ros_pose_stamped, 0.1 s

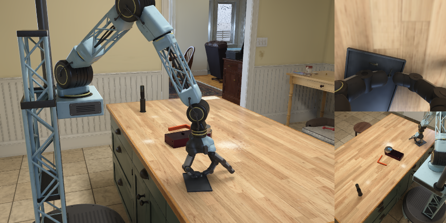R 509 -475 769, 8 -1 -100, 99 -6 8, 7, tips 0 -16 158, 30 121 160, 0 14 160, -30 121 160. Camera -14 -1526 1362, 32 91 -26, 94 -33 0
pose: {position: {x: 0.5094, y: -0.4754, z: 0.7694}, orientation: {x: 0.727, y: 0.686, z: 0.029, w: 0.031}}
gripper: {position: 0.0070}
thumb: {thumb_x: 0.0000, thumb_y: -0.0164, thumb_z: 0.1583}
index: {index_x: 0.0303, index_y: 0.1211, index_z: 0.1600}
middle: {middle_x: 0.0000, middle_y: 0.0139, middle_z: 0.1605}
ring: {ring_x: -0.0303, ring_y: 0.1207, ring_z: 0.1600}

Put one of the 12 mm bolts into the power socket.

pose: {position: {x: 0.5095, y: -0.4755, z: 0.7698}, orientation: {x: 0.727, y: 0.686, z: 0.029, w: 0.031}}
gripper: {position: 0.0076}
thumb: {thumb_x: 0.0000, thumb_y: -0.0161, thumb_z: 0.1583}
index: {index_x: 0.0303, index_y: 0.1243, index_z: 0.1573}
middle: {middle_x: 0.0000, middle_y: 0.0142, middle_z: 0.1604}
ring: {ring_x: -0.0303, ring_y: 0.1242, ring_z: 0.1572}
